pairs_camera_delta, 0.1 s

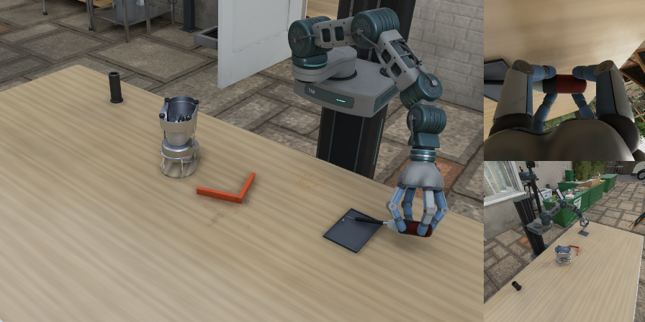R 425 160 1293, -9 100 3, 9 4 -100, 50, tips 0 -34 156, 33 0 156, 0 35 156, -33 0 156. Base. Camera 888, 3 -84 -54

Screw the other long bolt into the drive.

position x=-4 y=+0 z=+3 rotation rx=-0.3 ry=+0.0 rz=+0.4 grip=-15 thumb thumb_x=+0 thumb_y=+24 thumb_z=-11 index index_x=-34 index_y=-11 index_z=-18 middle middle_x=-3 middle_y=-32 middle_z=-16 ring ring_x=+39 ring_y=-11 ring_z=-23
